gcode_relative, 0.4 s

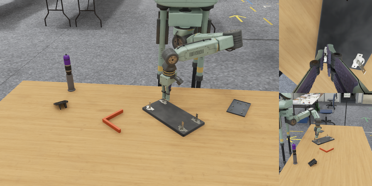R 605 -94 65, -12 -2 -99, 81 -57 -9, 6. Base. Camera 1841 -113 788, -86 -9 -50, -10 99 -1

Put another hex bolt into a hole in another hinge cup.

G91 G1 X-0.1 Y0.4 Z-7.1 A0.0 B0.0 C0.0 S0.0
